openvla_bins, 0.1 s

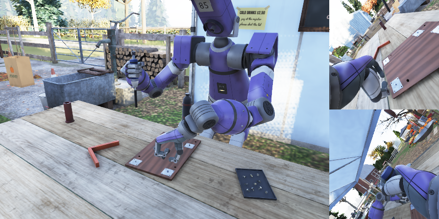R -78 -172 945, 82 11 -56, -57 21 -79, 0, tips 35 65 102, 20 38 67, 5 37 67, -10 34 61. L 5 179 776, -13 96 24, 89 22 -40, 5, tips 18 -33 106, 18 -61 108, 6 -44 74, -10 -40 66. Base. Camera 498, 0 -94 -35

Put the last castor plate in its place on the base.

128 128 128 128 128 128 0 128 128 128 128 128 128 128 128 128 128 128 128 129 128 128 128 128 128 13 128 128 128 128 128 128 128 128 128 128 128 128 128 128 128
